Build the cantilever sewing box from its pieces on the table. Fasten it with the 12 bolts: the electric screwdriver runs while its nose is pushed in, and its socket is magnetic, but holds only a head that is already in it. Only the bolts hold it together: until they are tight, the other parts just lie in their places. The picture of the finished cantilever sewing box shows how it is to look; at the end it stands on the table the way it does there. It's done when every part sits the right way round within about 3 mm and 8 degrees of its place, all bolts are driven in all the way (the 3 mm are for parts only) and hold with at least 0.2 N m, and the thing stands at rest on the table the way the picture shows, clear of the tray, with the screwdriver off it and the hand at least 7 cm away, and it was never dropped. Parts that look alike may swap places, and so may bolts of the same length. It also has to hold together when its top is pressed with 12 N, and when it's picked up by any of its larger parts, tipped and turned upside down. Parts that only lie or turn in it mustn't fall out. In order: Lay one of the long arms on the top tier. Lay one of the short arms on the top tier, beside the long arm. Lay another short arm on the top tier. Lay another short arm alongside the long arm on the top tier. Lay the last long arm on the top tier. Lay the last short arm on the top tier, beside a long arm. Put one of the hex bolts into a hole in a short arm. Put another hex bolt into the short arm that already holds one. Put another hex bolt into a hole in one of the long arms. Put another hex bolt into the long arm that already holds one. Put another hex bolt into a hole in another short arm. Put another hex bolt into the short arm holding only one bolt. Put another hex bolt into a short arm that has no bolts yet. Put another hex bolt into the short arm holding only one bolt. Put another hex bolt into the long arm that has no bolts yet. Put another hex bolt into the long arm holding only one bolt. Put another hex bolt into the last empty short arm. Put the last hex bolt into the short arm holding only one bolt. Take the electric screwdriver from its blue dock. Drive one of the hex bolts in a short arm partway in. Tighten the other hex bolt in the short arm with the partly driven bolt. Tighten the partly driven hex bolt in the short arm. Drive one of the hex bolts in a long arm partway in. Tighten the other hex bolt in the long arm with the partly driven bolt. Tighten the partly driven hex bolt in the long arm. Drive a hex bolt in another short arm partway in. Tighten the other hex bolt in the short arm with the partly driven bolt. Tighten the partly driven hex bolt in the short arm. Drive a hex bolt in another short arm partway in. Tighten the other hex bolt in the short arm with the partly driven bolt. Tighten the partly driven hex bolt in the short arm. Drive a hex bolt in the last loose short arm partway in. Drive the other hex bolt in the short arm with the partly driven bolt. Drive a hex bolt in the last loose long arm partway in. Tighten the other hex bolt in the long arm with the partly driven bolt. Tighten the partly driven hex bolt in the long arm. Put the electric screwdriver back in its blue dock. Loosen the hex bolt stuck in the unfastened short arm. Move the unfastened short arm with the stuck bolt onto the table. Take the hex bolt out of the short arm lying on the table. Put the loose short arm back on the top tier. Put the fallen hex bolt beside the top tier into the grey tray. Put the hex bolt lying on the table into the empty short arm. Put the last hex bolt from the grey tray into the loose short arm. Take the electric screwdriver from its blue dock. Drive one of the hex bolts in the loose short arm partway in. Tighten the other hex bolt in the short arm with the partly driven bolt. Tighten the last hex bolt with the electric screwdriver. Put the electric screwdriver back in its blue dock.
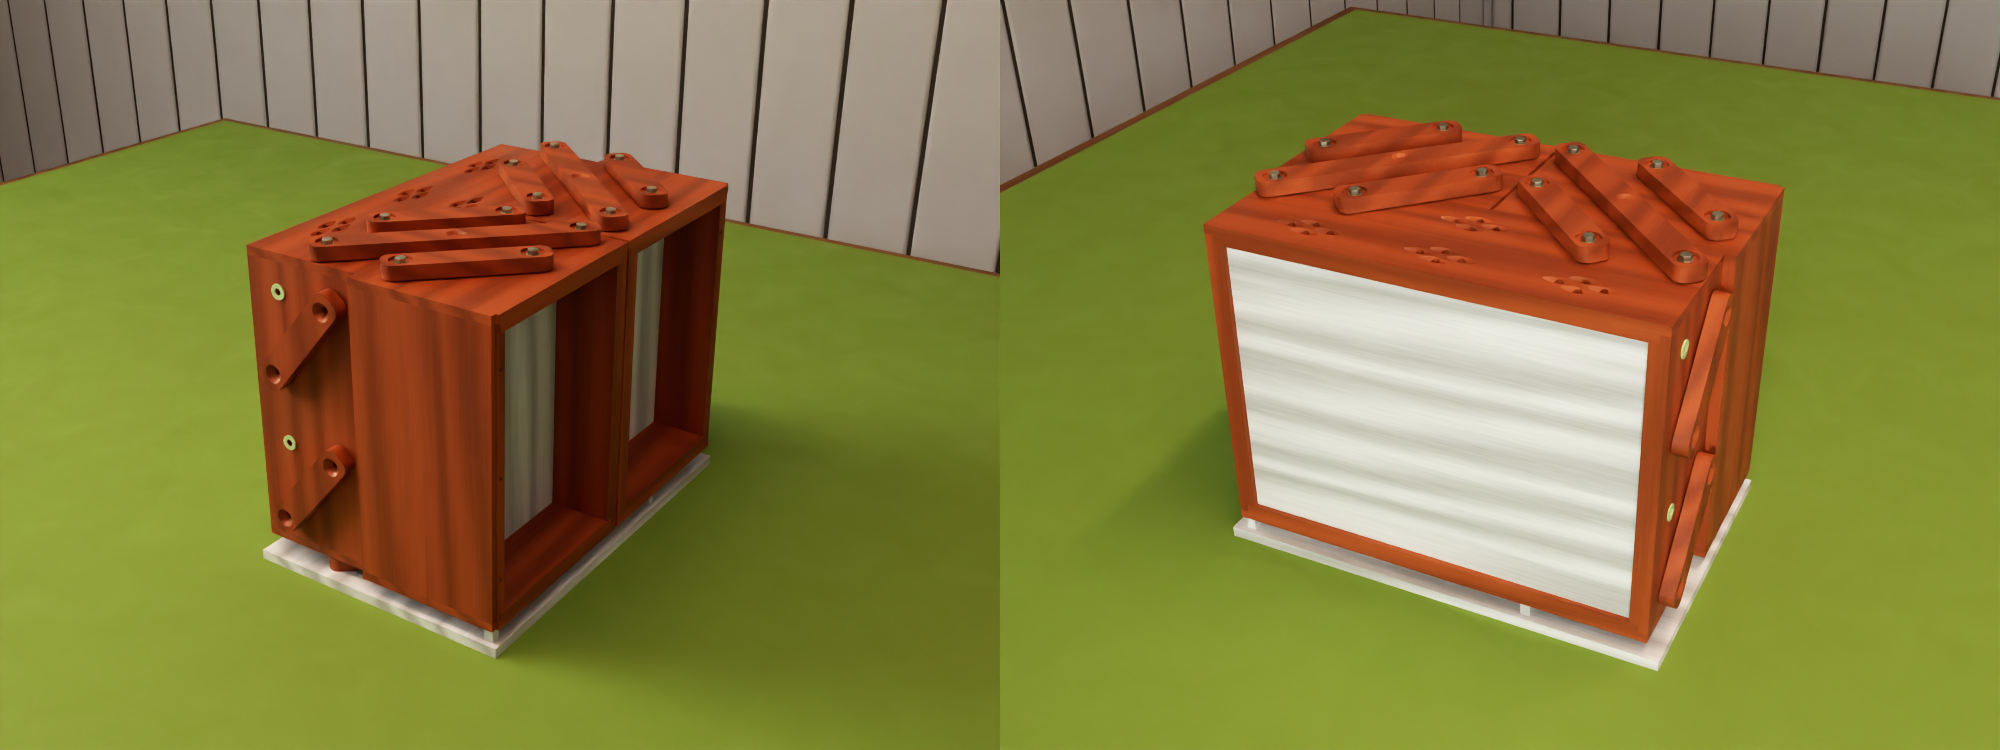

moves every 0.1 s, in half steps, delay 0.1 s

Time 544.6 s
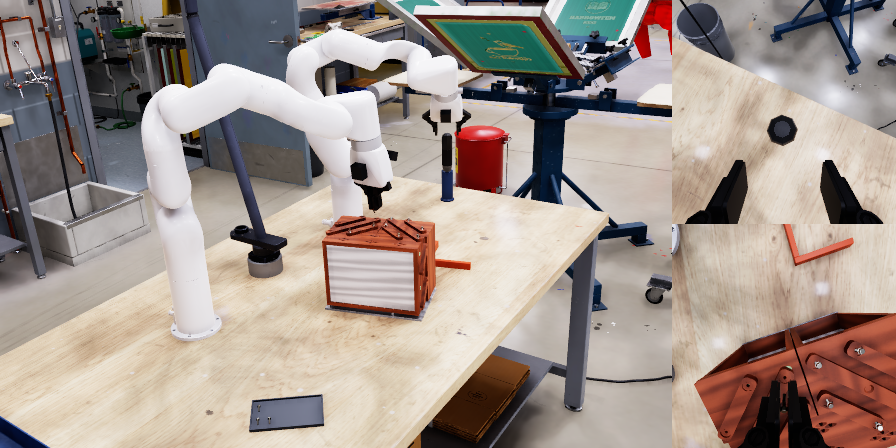C523 R512666670510599511578499438006e405587634 L578663814508587549598501482063e468591771

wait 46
R500502500
R502506502
R502510504
R502512504
R504510504
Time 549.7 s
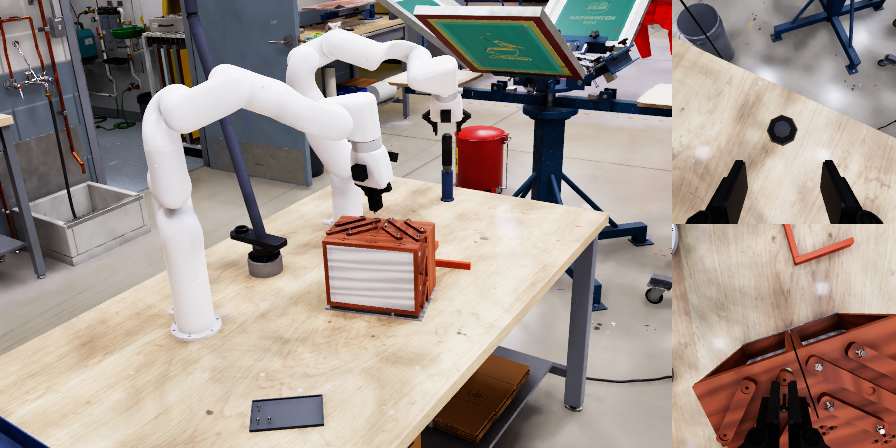C523 R513667670510599510578499437006e406587635 L578663814508587549598501482063e468591771

R504510504
R504510504
R502510504
R502510504
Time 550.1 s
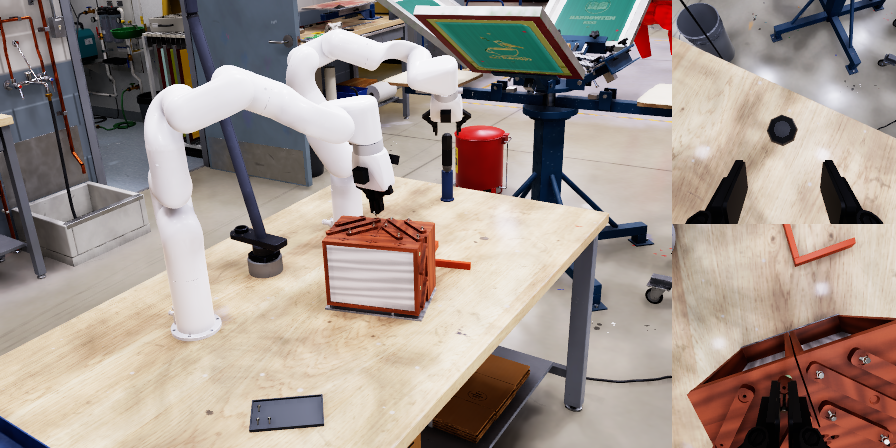C523 R514669671510599511578499437006e407587635 L578663814508587549598501482063e468591771

R500508502
R500506500
R500504498
R500504498498500500500
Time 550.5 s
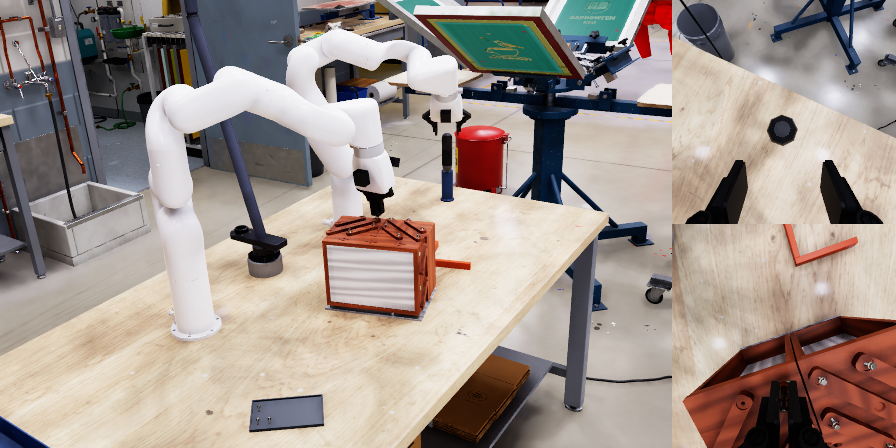C523 R514671671510599511578499438006e408587635 L578663814508587549598501482063e468591771

R500504500491500509500
R500504502481500516500
R503502506476500520500
R504502504476500522500
